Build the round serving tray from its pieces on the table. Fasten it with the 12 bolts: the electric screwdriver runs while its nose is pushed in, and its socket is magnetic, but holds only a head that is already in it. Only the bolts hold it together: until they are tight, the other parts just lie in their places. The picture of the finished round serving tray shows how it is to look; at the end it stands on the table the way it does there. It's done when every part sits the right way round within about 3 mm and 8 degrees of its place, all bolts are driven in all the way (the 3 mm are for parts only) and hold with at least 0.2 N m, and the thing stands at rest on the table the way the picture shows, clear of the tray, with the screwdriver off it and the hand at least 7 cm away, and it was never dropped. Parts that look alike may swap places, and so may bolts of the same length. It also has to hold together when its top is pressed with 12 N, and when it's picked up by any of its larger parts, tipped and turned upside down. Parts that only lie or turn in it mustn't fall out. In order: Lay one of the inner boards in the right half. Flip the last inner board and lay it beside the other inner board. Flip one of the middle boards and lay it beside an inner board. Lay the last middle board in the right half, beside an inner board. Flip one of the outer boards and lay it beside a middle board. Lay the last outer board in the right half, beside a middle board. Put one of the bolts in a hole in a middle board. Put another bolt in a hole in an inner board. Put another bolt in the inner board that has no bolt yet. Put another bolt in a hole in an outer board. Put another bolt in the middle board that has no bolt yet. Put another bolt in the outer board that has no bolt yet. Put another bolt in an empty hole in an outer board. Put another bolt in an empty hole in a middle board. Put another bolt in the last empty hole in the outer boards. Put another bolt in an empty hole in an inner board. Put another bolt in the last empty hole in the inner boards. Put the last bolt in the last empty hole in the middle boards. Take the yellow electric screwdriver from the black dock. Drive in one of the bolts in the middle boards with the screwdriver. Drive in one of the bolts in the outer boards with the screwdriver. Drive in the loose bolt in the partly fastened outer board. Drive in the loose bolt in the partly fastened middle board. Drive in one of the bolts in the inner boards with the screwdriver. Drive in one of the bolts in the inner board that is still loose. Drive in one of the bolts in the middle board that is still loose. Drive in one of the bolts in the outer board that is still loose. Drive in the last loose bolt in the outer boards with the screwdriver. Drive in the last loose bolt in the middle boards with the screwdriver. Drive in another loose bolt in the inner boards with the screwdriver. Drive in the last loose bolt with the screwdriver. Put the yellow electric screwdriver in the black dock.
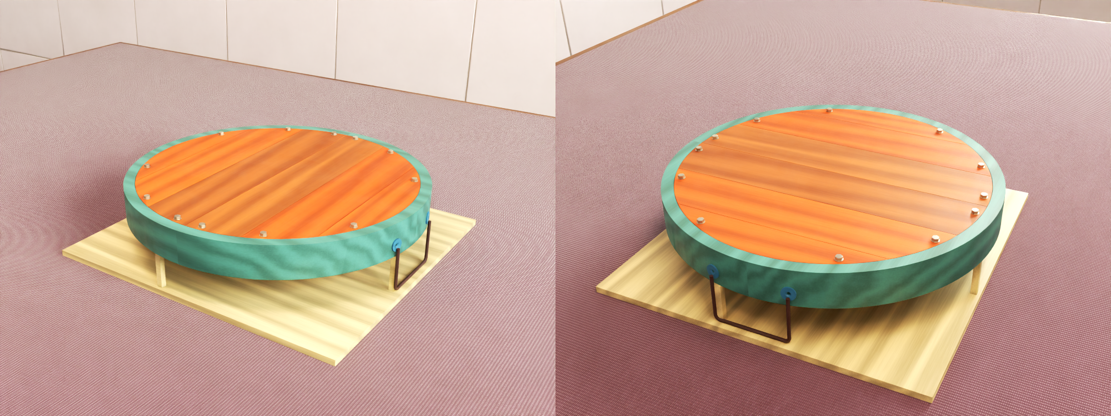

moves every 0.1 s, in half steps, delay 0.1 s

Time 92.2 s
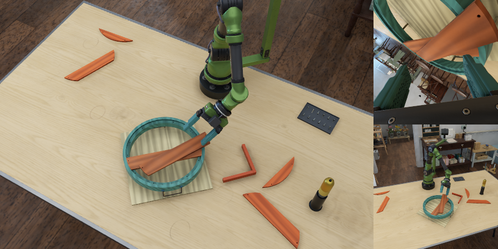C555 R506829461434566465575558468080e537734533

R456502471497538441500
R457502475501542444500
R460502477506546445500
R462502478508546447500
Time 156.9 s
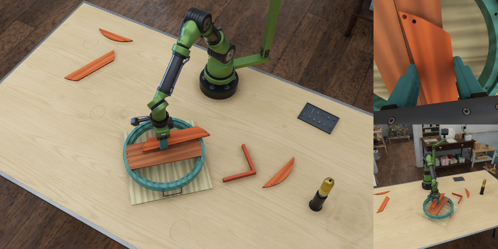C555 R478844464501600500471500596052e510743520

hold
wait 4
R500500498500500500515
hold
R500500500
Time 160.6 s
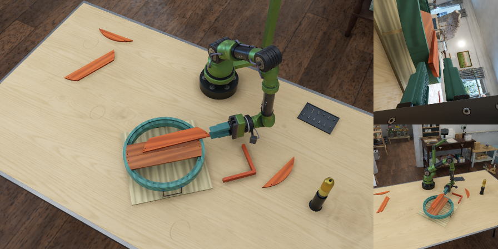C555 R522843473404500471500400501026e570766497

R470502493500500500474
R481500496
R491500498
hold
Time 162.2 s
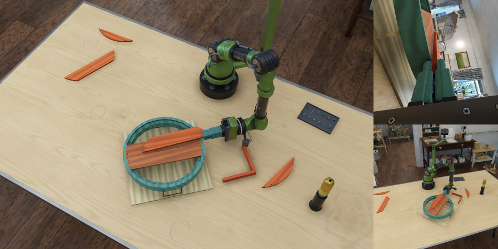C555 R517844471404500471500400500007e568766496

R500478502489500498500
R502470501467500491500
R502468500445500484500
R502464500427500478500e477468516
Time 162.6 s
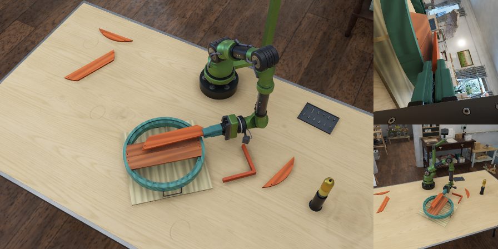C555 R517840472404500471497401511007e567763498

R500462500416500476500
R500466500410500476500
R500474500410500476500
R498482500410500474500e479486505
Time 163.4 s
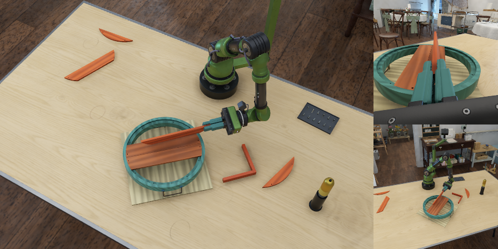C555 R517829472404500471471485595007e558754503

R500506500410500474500
R500510500410500474500
R498516500410500474500e482516477
R498524499412500473500
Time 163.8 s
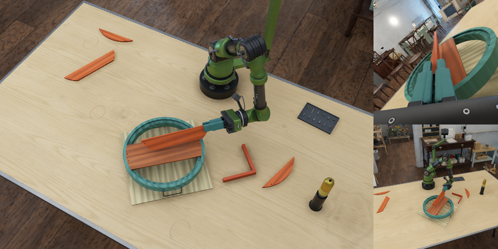C555 R517830472404500471475552582007e556755500

R500530498412500473500
R502534500412500473500
R500536500418500476500e486536464
R500532500438500482500
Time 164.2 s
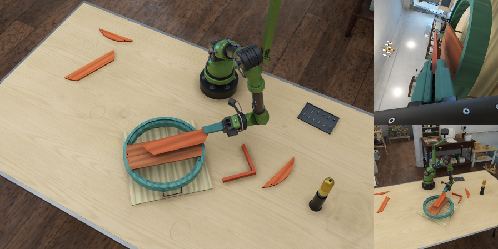C555 R517836472404500471490594532007e553761494

R500528500460500489500
R500522500480500494500
R498518500493500497500
hold
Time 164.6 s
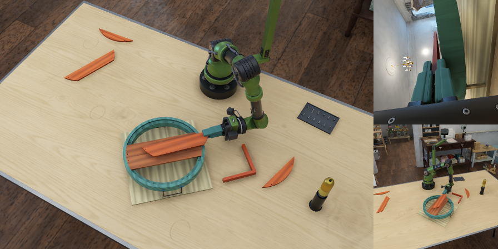C555 R517842472404500471500600500007e552767489

hold
R500500500
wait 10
R500500500498500500517
hold
R500500500500500500500
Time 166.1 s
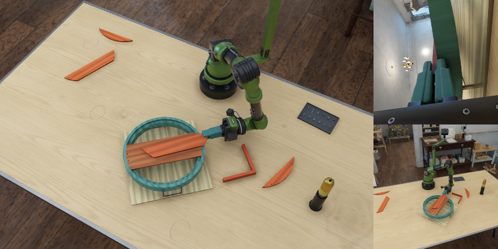C555 R517844472404500471500600500007e552768488

hold
hold
hold
hold
R509500502
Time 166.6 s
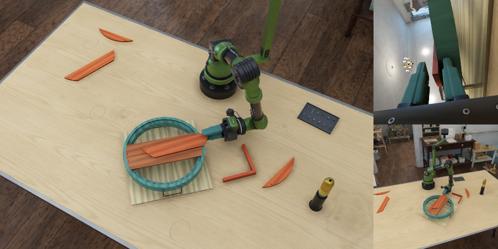C555 R517844472404500471500600500024e552768488

R522500505500500500540
R537492510500500500540
R548480513500500500540
R540456511500500498540e511464530
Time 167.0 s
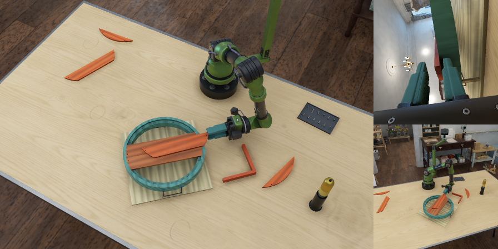C555 R522842474404500471500600500024e554768489

R520430506500500498540
R493424497493502487537
R475436491483506471500
R462456486475508456500
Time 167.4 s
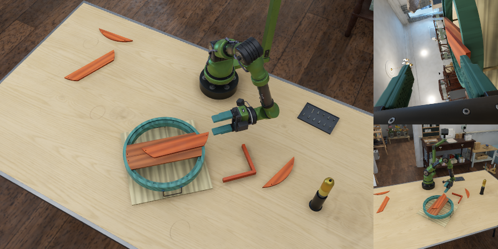C555 R525829474404506471508600496078e553756498

R455478484471510445500
R453490482468514442500
R453492482467518440500
R452492480470522441500
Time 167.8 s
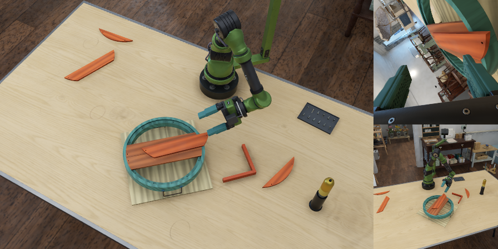C555 R514824470413542476548582470080e532739520

R454492480474526440500
R455492482476530442500
R457492481478532441500
R459490481481536443500e509492537
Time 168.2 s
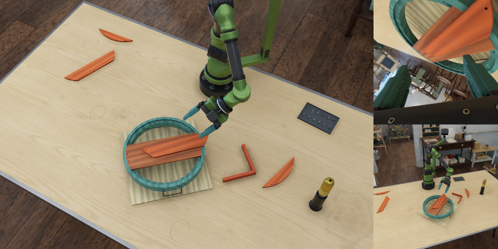C555 R505823467430569482566554448080e530734534

R459488481483540444500
R461488482487542445500e488502494
R459488485494546446500
R463488482498548447500e469510464
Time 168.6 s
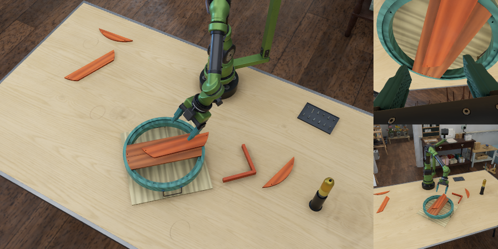C555 R497820463459590490562520424080e529733538

R461486482500548449500
R467492483502542454500
R471500488502538463500e464520459
R480522492502526475500
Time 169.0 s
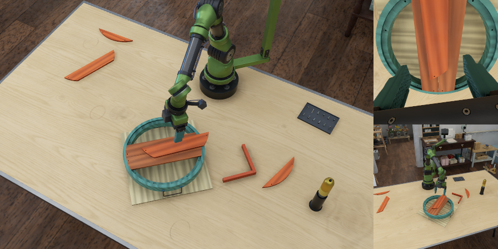C555 R489818459491600499537502407080e521736530

R490548494501512487500
R496556499
R498544500
R500526500
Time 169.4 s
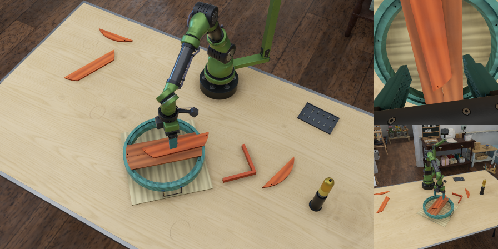C555 R487827458500600500529500404080e516740523

R500512500
hold
hold
hold
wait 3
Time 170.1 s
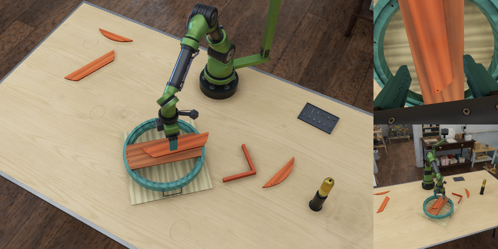C555 R487829458500600500529500404080e516740523

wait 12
R502502500500500500489
R506510501
R511522504
R520540508
R529554508
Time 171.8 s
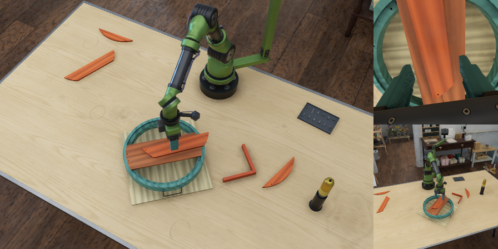C555 R488832459500600500529500404069e516740523

R524550507
R515538505
R509528502
R504520501
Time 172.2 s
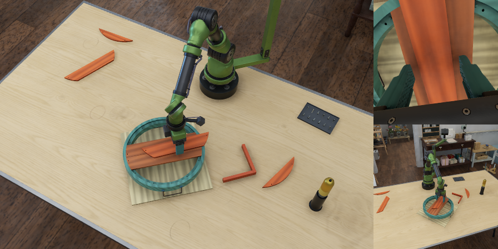C555 R493842460500600500529500404069e516741520

R500512502
hold
hold
R500500498500500500470
hold
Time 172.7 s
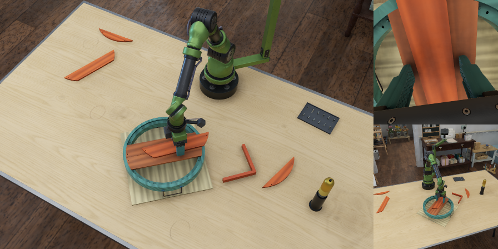C555 R493844460500600500529500404069e515742519

R500500500
hold
hold
hold
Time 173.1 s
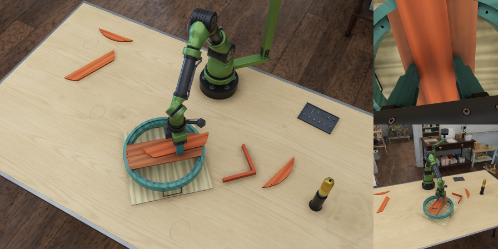C555 R493844460500600500529500404052e515742519

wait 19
R500490500
R500476500
R499470502500486500500
R499472504500466500500
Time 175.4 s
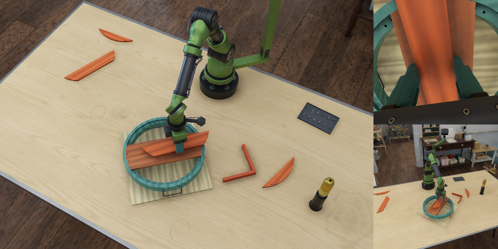C555 R493841460500600500530500405052e516741520

R497480505500450498500
R497490507500438498500e502496508
R496498509500432498500
R498500511500430500500
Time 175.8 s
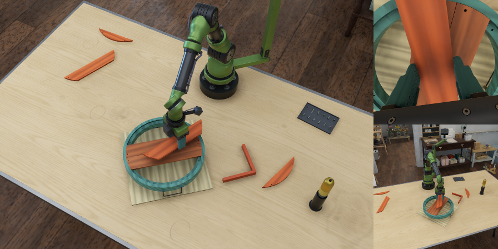C555 R492838462501600500569499428052e516740523

R498502511500430500500e505498503
R498502509500430498500
R498500509500430498500e504498501
R498500511500432500500
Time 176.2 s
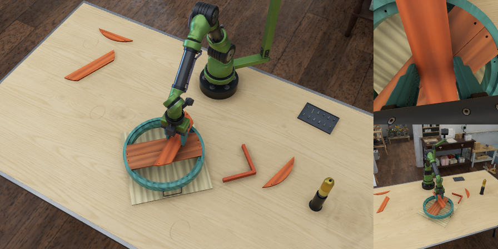C555 R492838463502600500594498465052e517739524

R498500509500430500500
R496500509500430500500e504500499
R496500509501430498500
R498500509501430498500
